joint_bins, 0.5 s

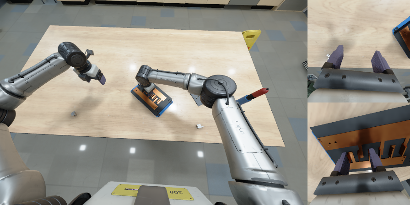R joints 78 3 -100 74 80 -76 114, 533 65 38, 2 -1 -100, -65 -76 0, 53. L joints 77 58 -80 101 83 -90 34, 521 339 159, 0 -1 -100, -14 -99 1, 76. Torso joints 280. Base. Camera 216 3 643, 36 2 -93, 5 -100 0

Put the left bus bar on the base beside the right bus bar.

127 128 128 128 127 128 129 116 128 128 128 128 128 128 128 206 128 128 128 128
